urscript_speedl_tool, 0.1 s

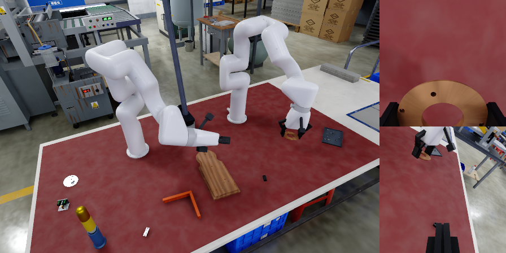R 112 632 734, 92 33 21, 36 -50 -79, 0. L 488 771 920, -13 99 -5, -98 -12 13, 78. Camera 858, -3 60 80, 100 6 0

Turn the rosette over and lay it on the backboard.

speedl(in_tool([0.000, 0.000, 0.000, 0.00, 0.00, 0.00]), a=5) # right
rq_move(254) # right
speedl(in_tool([0.123, 0.194, -0.045, -0.59, 0.46, -0.27]), a=5) # left
rq_move(60) # left
